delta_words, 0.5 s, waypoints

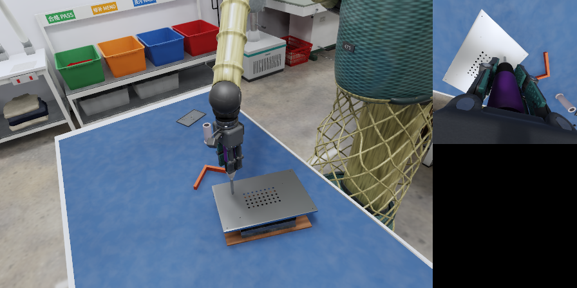R -10 591 658, 0 100 0, -57 0 82, 34. Base. Camera 831, -6 61 79, 100 9 0

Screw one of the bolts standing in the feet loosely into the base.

R down 4 tipaway 0 close 10 B500500500
